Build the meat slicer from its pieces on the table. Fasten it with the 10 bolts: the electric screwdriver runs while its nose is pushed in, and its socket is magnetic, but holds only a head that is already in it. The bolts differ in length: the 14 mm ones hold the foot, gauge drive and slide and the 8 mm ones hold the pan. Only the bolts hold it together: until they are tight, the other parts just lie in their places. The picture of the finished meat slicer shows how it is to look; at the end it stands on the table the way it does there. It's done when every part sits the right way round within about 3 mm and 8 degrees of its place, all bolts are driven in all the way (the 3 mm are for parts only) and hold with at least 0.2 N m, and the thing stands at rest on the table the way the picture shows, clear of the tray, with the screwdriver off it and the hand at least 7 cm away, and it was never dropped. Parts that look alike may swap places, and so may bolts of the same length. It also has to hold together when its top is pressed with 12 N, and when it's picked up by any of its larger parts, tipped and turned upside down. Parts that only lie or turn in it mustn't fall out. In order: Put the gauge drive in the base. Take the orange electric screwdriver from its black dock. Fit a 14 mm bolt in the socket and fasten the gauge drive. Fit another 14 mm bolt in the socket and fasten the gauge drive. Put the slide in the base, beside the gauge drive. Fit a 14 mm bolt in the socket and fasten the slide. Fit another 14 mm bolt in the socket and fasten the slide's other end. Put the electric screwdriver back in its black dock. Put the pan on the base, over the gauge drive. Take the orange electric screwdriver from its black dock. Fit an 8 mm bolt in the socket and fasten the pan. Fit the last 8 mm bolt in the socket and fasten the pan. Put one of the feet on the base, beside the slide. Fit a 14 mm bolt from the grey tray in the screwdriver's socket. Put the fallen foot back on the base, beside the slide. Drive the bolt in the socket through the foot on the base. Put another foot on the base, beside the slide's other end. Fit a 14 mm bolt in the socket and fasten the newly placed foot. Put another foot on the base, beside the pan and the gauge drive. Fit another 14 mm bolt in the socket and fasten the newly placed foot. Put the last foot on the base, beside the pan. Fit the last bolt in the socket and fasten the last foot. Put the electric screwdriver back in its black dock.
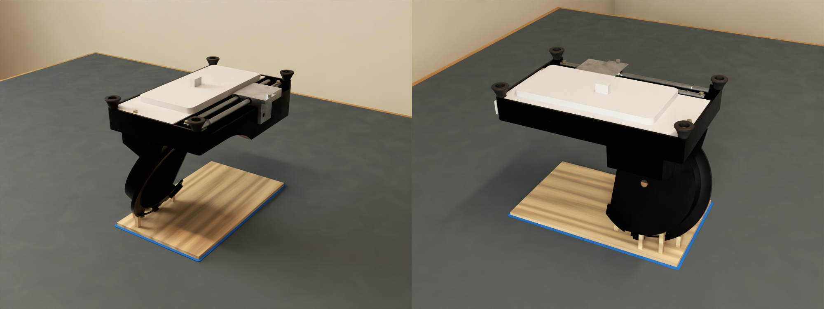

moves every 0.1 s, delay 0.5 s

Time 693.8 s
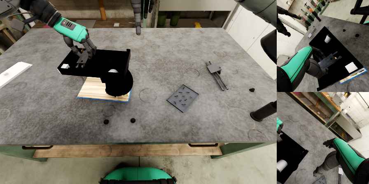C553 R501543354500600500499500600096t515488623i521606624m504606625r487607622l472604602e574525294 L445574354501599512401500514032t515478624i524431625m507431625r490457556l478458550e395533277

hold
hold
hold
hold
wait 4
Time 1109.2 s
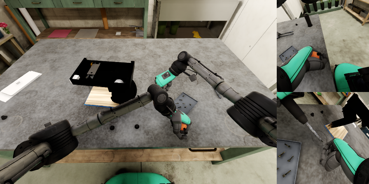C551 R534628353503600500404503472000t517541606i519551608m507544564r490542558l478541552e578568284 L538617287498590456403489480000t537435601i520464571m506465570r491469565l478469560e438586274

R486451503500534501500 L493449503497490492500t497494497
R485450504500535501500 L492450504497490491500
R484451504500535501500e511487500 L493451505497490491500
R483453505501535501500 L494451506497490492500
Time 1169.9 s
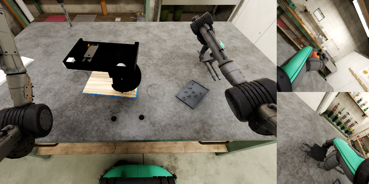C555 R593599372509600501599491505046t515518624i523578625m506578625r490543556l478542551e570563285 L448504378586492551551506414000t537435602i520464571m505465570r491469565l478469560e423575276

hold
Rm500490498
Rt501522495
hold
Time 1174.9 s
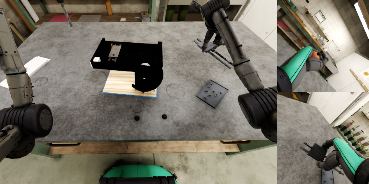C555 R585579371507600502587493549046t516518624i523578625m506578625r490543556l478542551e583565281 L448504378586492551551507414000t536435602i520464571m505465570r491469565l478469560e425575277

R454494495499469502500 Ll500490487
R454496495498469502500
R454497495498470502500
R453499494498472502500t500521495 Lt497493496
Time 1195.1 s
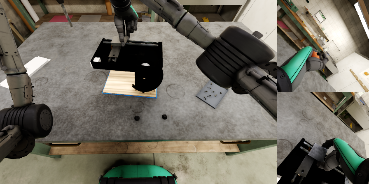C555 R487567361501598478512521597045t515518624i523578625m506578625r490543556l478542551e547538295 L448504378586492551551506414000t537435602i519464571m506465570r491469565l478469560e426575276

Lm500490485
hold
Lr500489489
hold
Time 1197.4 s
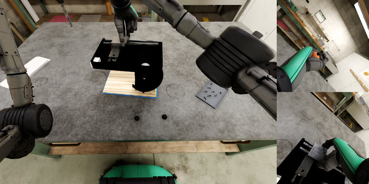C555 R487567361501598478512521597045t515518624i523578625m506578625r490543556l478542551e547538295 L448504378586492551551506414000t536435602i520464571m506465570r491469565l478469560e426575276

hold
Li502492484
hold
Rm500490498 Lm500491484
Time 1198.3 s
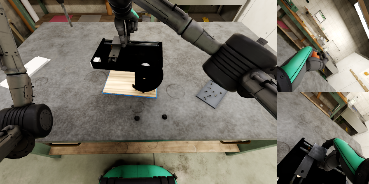C555 R487567361502600490511509599045t515518624i523578625m506578625r490543556l478542551e552541295 L448504378586492551551506414000t537435602i520464571m506465570r491469565l478468561e426575276

hold
hold
Rt502520496
Ll499490488
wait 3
Lt498493495
hold
hold
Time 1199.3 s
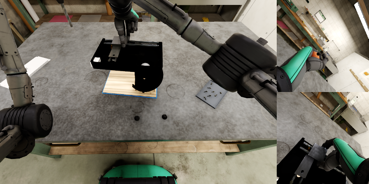C555 R487567361502600490511509599045t515518624i523578625m506578625r490543556l478542551e552541295 L448504378586492551551506414000t537434601i520464571m505465570r491469565l478469560e426575276

hold
hold
hold
Lt497494497i501492484l500490487
hold
hold
Lm500490485
hold
hold
Li502492484
Ll500489488
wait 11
Rm499490498
hold
hold
hold
Lr501489489
Li503492484
hold
hold
hold
hold
Lr499490489
Lt497494497
Rt501520496
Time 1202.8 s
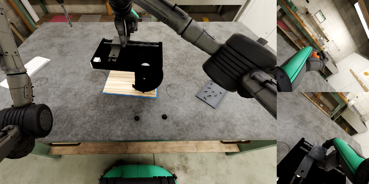C555 R487567361502600490511509599045t515518624i523578625m506578625r490543556l478542551e552541295 L448504378586492551551506414000t537435602i520464571m505465570r491469565l478469560e426575276

Li502492484
hold
R500499499499500500500i499489498
R501500500493501501500
R501500501488502502500
R500500501491501502500
R500500499
R500500499
hold
R500499499
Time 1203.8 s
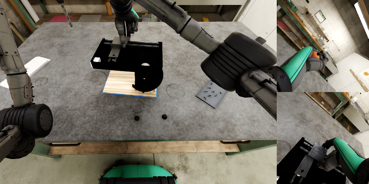C555 R487567361501599483512517598045t515518624i523578625m506578625r490543556l478542551e551540295 L448504378586492551551506414000t537435602i520464571m505465570r491469565l478469560e426575277

hold
Lt498494496
Lm501490485l499489489
hold
hold
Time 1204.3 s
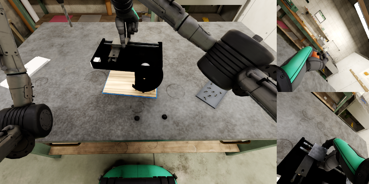C555 R487568361499598478512522597045t515518624i523578625m506578625r490543556l478542551e548539295 L448504378586492551551506414000t537435602i520464571m505465570r491469565l478469560e426576277

hold
Ll499490488
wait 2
Re491515497 Li501492484m500490485
Rm501490497
Rt501520496
hold
R501498499m500490498
Lt497494497
hold
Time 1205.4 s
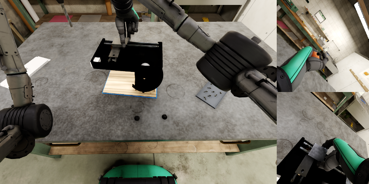C555 R487568361499598478512522597045t515518624i523578625m506578625r490543556l478542551e547542295 L448504378586492551551506414000t537435602i520464571m506465570r491469565l478469560e426575277

Li502492484l500490488
Lr500489490
hold
hold
hold
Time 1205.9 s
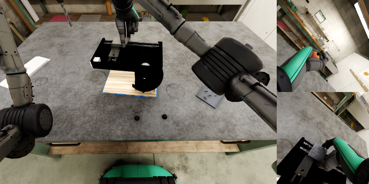C555 R487568360499598478512522597045t515518624i523578625m507578625r490543556l478542551e546543294 L448504378586492551551506414000t537435602i519464571m506465570r491469565l478469560e426575277

hold
hold
hold
Rt502520496
hold
hold
Lt497493496
hold
hold
Lr500490489
Ll500489487
hold
Lm500490484
Li503492484
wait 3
Lt498493495
hold
Rt503520496
hold
Li502492484
Rt502520496 Lm500490485
hold
Lt497494497
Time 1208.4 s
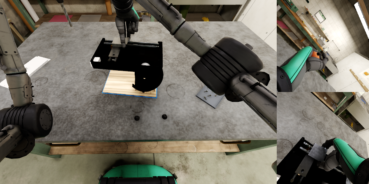C555 R487568360499598478512522597045t515518624i523578625m507578625r490543556l478542551e546543294 L448504378586492551551506414000t537434601i520464571m505465570r491469565l478469560e426575276

R500498499500501500500 Lr500489490
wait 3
Ll500489488
hold
hold
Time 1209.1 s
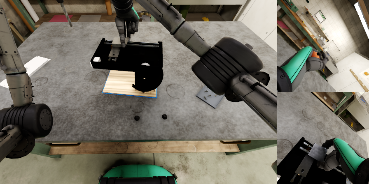C555 R487568360499598478512522597045t515518624i524577625m507578625r490543556l478542551e546543294 L448504378586492551551506414000t537435602i520464571m505465570r491469565l478469560e426575276

Li501492484
Ll499490488
hold
hold
hold
hold
hold
hold
Li502492484
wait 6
Lr501489489
hold
R500497499501500500500 Lt497494497
R499495499
R499496499501500500500
R499498499501500500500 Lr499490489l500489488
R500500499
hold
Li503492484
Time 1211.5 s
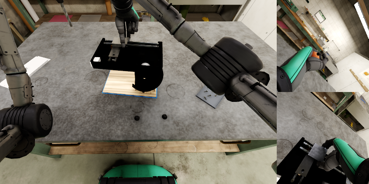C555 R487567360499598478513521597045t515518624i523577625m507578625r490543556l478542551e546543294 L448504378586492551551506414000t536435602i520464571m505465570r492469565l478469560e426575277

R501499499
hold
hold
R500499500 Lt498494496
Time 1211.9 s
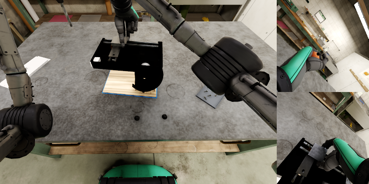C555 R487567360499598480513520597045t515518624i523577625m507578625r490543556l478542551e546543294 L448504378586492551551506414000t536435602i520464571m505465570r491469565l478469560e426575277

hold
R500499499m499490498
hold
Li502492484
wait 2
Re488514495
hold
Rt501520496
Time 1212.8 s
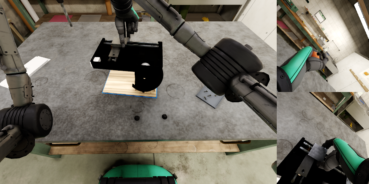C555 R487567360499598479513520597045t515518624i523577625m506578625r490543556l478542551e546543294 L448504378586492551551506414000t537435602i520464571m505465570r491469565l478469560e426575277

hold
hold
hold
hold
hold
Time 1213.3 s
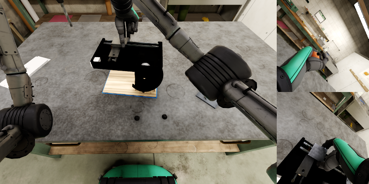C555 R487568360499598479512521597045t515518624i523577625m506578625r490543556l478542551e543547293 L448504378586492551551506414000t537435602i520464571m505465570r491469565l478469560e426575277

Li501492484
hold
Lt497494496
hold
hold
Lt497494497
hold
hold
Li502492484
Ll499490488
hold
hold
Lm501490485
hold
hold
Lr500489490
hold
hold
hold
hold
hold
Lt498494497i503492484l500489488
hold
Lm500490484
hold
hold
hold
hold
Li502492484
Lt497494496
Rt501520496
hold
Rm500490497 Lr500489489
hold
hold
Lm500490485
hold
hold
hold
hold
hold
hold
Li501492484
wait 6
Li502492484
R500497499501500501500
R500495500501499502500
R500495500501499503500
R500498499501499502500
hold
hold
R500499499
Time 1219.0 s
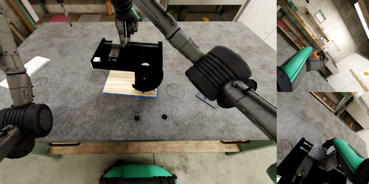C555 R487567360499598480512520597045t515518624i523577625m506578625r490543556l478542551e543547293 L448504378586492551551506414000t536435602i520464571m505465570r491469565l478469560e426575276

hold
R500500500 Ll499490489
hold
hold
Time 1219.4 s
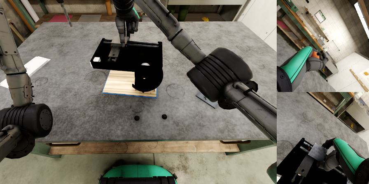C555 R487567361497598481511519598045t515518624i523577625m506578625r490543556l478542551e544548293 L448504378586492551551506414000t536435602i520464571m505465570r491469565l478469560e426575277

Rt500520496
hold
Rm500491498
hold
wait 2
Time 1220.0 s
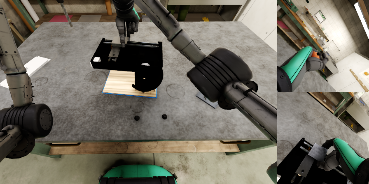C555 R487567361497598481511519598045t515518624i523577625m506578625r490543556l478542551e544548293 L448504378586492551551506414000t536435602i520464571m505465570r491469565l478469560e426575277

Re489511495 Li503492484l500490488
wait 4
R500498499
hold
Li502492484
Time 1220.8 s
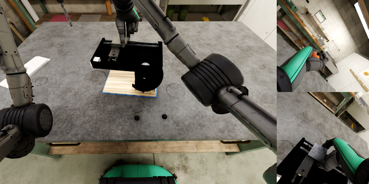C555 R487567361497598481511520597045t515518624i523577625m506578625r490543556l478542551e542551292 L448504378586492551551506414000t537435602i520464571m505465570r491469565l478469560e426575277

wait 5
Lr501489489
hold
hold
hold
hold
Lt497494497
Lr499490489
hold
hold
Ll500490487
hold
hold
hold
Lt498493496
Li501492484
hold
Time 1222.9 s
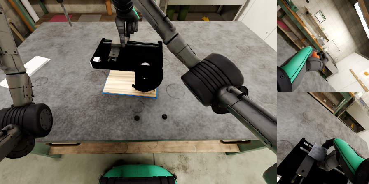C555 R487567361497598481511519598045t514518624i523577625m506578625r490543556l478542551e542551292 L448504378586492551551506414000t537435602i520464571m505465570r491469565l478469560e426575277

hold
hold
Ll500489488
Li502492484
hold
Rt502520496
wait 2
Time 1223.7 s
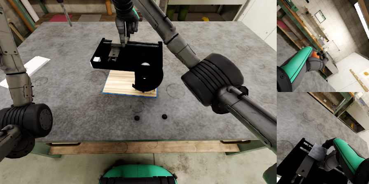C555 R487567361497598481511519598045t515518624i523577625m506578625r490543556l478542551e542551292 L448504378586492551551506414000t536434601i520464571m505465570r491469565l478469560e426575277

Lt497493496
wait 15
Ll499490488
Lt497494495
hold
hold
Lt497494497i503492484
hold
hold
R501497499
R501496499500500499500 Lt497494497
Ll500489489
R500499499 Li502492484
hold
R501500499
hold
Lr500489490
hold
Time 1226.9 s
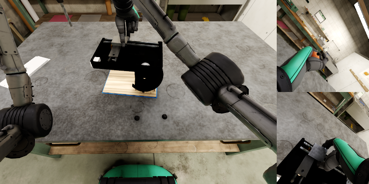C555 R487567361498598481511519598045t515518624i523577625m506578625r490543556l478542551e541550292 L448504378586492551551506414000t536435602i520464571m505465570r491469565l478469560e426575277

R500499499 Lt498494496
Ll499490488
R500499499
hold
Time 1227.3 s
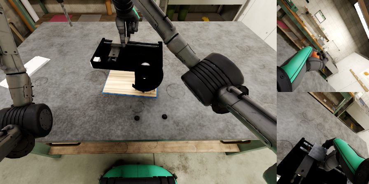C555 R487567361498598481511519598045t515518624i523577625m506578625r490543556l478542551e542551292 L448504378586492551551506414000t536435602i520464571m505465570r491469565l478468561e426575277

hold
hold
hold
hold
Re490507495 Lt497494497r500490489
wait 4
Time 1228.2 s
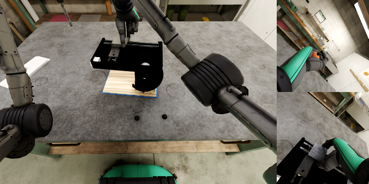C555 R487568361498598481511519598045t515518624i523577625m506578625r490543556l478542551e542551292 L448504378586492551551506414000t537435601i520464571m505465570r491469565l478469560e426575277

Ll500490487
hold
hold
hold
hold
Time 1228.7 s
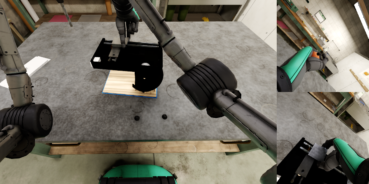C555 R487568361498598481511519598045t515518624i523577625m506578625r490543556l478542551e539553290 L448504378586492551551506414000t537435602i520464571m505465570r491469565l478469560e426575276

Rm501491498 Li501492484
hold
Ll500489488
hold
hold
Li502492484
hold
hold
hold
hold
hold
hold
hold
Rm499491498 Lr500489490
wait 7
Li503492484
hold
hold
Lt498494497
hold
hold
Li502492484
hold
Lr500489489
Lt497494496
hold
hold
hold
hold
hold
hold
Rt502521496 Ll499490488
hold
Lr501489489
Rt502520496
Li501492484
hold
hold
Lr499489489
Ll500489489
hold
Li502492484
hold
Lr499490489
hold
Lt497494497
Ll499490488
hold
hold
hold
hold
hold
Lm500491484r500489489
Lt498493496
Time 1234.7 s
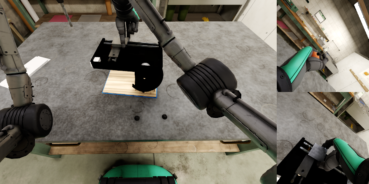C555 R487568361498598481511519598045t515518624i523577625m506578625r490543556l478542551e539553290 L448504378586492551551506414000t537435602i520464571m505465570r491469565l478469560e426575276

hold
Lr501489489
Ll500490488
Li503492484
hold
hold
hold
hold
hold
Lr499489489
Lt497493495i502492484m501490484
Ll500490487
hold
hold
hold
hold
Lt497494497l500489488
hold
hold
Lm500490485
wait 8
Li501492484
hold
hold
hold
hold
hold
Li502492484
hold
hold
Lt498494497
hold
Ll499490488
Lm500490485
hold
hold
hold
hold
hold
Lt497494496
Lr501489490
hold
hold
Ll500489488
Li503492484
Lr499489489
hold
hold
hold
hold
hold
Li502492484
hold
hold
hold
hold
Rm501491498
Lr499490489
hold
hold
hold
hold
Lr500489489
hold
Rm499491498
hold
Lt498494496l499489489
Lr501489489
hold
hold
hold
hold
hold
Ll499490488
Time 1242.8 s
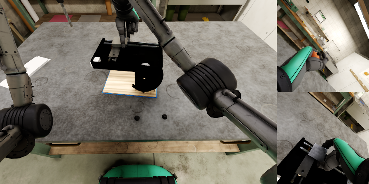C555 R487568361498598481511519598045t515518624i523577625m506578625r490543556l478542551e539553290 L448504378586492551551506414000t537435602i520464571m505465570r492469565l478469560e426575277

hold
Li501492484
hold
hold
Lt497494497l500490488
Lr499489489
Li502492484
hold
hold
hold
hold
hold
hold
Lr500489490
hold
hold
Ll500490487
hold
hold
hold
Li503492484
Lr501489489
hold
hold
Ll500489488
hold
hold
hold
Li502492484r499490489
hold
hold
hold
hold
hold
hold
hold
hold
hold
Lt498493496
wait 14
Lt497493496
Li501492484
hold
hold
Lr500489490
Ll499490488
hold
Li502492484
Lt497494496
hold
hold
hold
Lt497494497
hold
R500499499
Lm501491484
Ll500489488
R500499499
Lr500489489
hold
hold
Li503492484
Lm500490484
hold
hold
Lt498494497
hold
hold
Re492506496
Lt497494496i502492484
hold
R500499499t502521496
hold
hold
hold
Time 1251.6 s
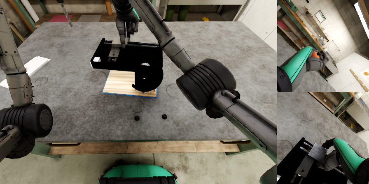C555 R487568361498598481511519598045t515518624i523577625m506578625r490543556l478542551e538554290 L448504378586492551551506414000t537435602i520464571m506465570r491469565l478469560e426575277

hold
hold
Lm500490485
Lr501489489
hold
hold
hold
hold
hold
Lr499490489
Li501492484
hold
hold
hold
hold
hold
Li502492484
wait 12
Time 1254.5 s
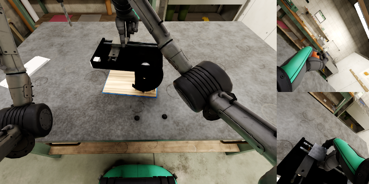C555 R487568361498598481511519598044t515518624i523577625m506578625r490543556l478542551e537554289 L448504377586492551551506414000t537435602i520464571m505465570r491469565l478469560e426575277

hold
hold
hold
hold
Li503492484
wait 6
R500500499t501513498i499494499m500494499 Li502492484
Rt500502500i500499500m500499500
Rt500499500i500501500m500501500
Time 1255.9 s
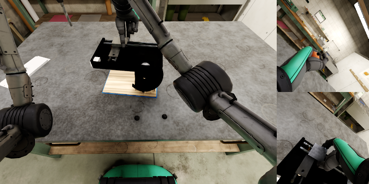C555 R487568361498598481511519598044t515518624i523577625m506578625r490543556l478542551e537554289 L448504377586492551551506414000t537435602i520464571m505465570r491469565l478469560e426575277

Rt500499500i500501500m500501500
Rt500498500i500502500m500502500
Rt500498500i500502500m500502500
Rt500492500i500507500m500506500r500498502l500499502
Rt500493500i500505501m500505500r500497504l500499503
Rm500502500r500498506l501498506
Rl500499504
R501498500l500500503 Ll499490489
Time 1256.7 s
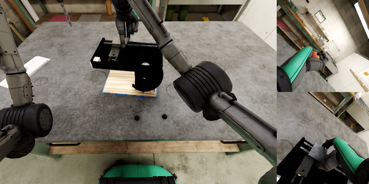C555 R487568360498598481511519598049t515516624i523579625m506580625r490543556l478542551e537554289 L448504377586492551551506414000t537435602i520464571m505465570r491469565l478469560e426575277

R501495500r500500502l500500502
R500489501r500500502e503489504 Lt497494496
R499481503r500500502e504480507
R501477504r500500502l500500501e504476507
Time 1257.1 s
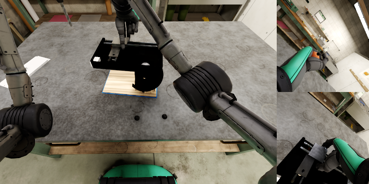C555 R487568360498598481511519598061t515509624i523585626m506585625r490540560l478540554e537554289 L448504377586492551551506414000t537435602i520464571m505465570r491469565l478469560e426575277

R501479503r500500502e504479506
R501484502 Ll500490488
R501492500l501499501
hold
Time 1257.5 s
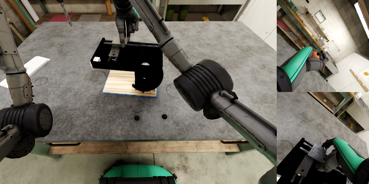C555 R487566361498598481511519598062t515508624i523585626m506585625r490540564l478540558e537552290 L448504377586492551551506414000t537435602i520464571m505465570r491469565l478469560e426575277

Li501492484
hold
hold
hold
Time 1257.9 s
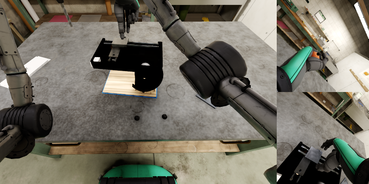C555 R487558363498598481511519597062t515508624i523585626m506585625r490540566l478540559e539544293 L448504378586492551551506414000t536434601i520464571m505465570r491469565l478469560e426575277

hold
hold
Li502492484
hold
hold
hold
hold
Lr500489490
hold
hold
hold
hold
Lt498494497
hold
hold
Li503492484l500490487
hold
Lr500489489
hold
hold
hold
hold
Li502492484
hold
hold
hold
hold
hold
Ll500489488
hold
hold
hold
Lt497493496
hold
hold
hold
hold
Li501492484
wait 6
Li502492484
Lr501490489
hold
hold
hold
hold
Ll499490488
Lr499490489
hold
hold
Lt497494497
